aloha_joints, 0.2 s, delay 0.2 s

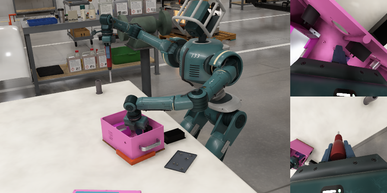R joints 132 64 -105 93 -71 112 64, 416 -378 327, 2 0 -100, -56 -83 -1, 34. L joints 78 25 -85 70 -83 90 -105, 506 110 36, -26 -16 -95, -50 87 -1, 0. Torso joints 299. Base. Camera 1201 1392 833, -46 -80 -38, -86 51 -5
[1.369, 0.432, -1.489, 1.222, -1.444, 1.579, -1.840, 0.00, 2.311, 1.117, -1.827, 1.618, -1.243, 1.949, 1.117, 0.31, 0.299, 0.000, 0.000, 0.000]

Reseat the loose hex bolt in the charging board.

[1.369, 0.428, -1.487, 1.220, -1.436, 1.588, -1.836, 0.00, 2.312, 1.117, -1.826, 1.618, -1.242, 1.951, 1.118, 0.00, 0.299, 0.000, 0.000, 0.000]
